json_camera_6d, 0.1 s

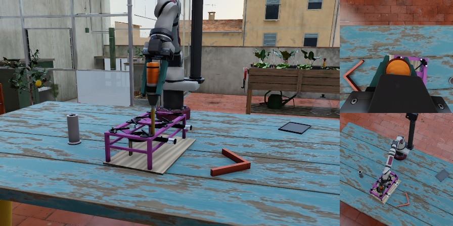R -51 -62 793, -17 97 -18, -93 -10 35, 34. Camera 364, 1 -97 -24
{"arm": {"position": [-0.051, -0.062, 0.793], "rotation": [-0.319, -0.229, -0.920, -0.933, -0.096, 0.347], "gripper": 0.034}}

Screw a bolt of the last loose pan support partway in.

{"arm": {"position": [-0.052, -0.064, 0.793], "rotation": [-0.320, -0.225, -0.921, -0.933, -0.098, 0.348], "gripper": 0.000}}
